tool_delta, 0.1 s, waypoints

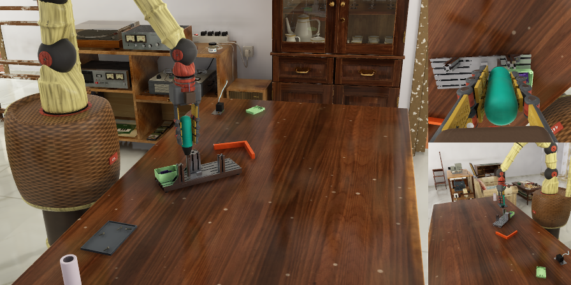R -115 629 1534, -3 100 0, -91 -3 -42, 36. Base. Camera 809, -2 39 92, 100 4 0

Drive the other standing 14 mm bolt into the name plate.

R496500479501501499464 B500500500
